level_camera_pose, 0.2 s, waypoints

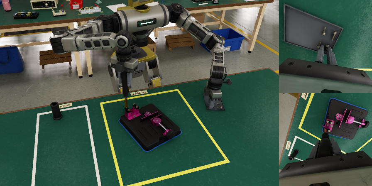R -67 614 909, 0 100 -1, 88 0 -47, 34. L 380 825 996, 1 100 1, 6 0 -100, 12. Base. Camera 841, 0 60 80, 100 0 0
R483654477500600499588500453034 L595706499501600501506500400012 B500500500

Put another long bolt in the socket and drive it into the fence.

R483655477500600499588499453024 L595707499501600501506501400012
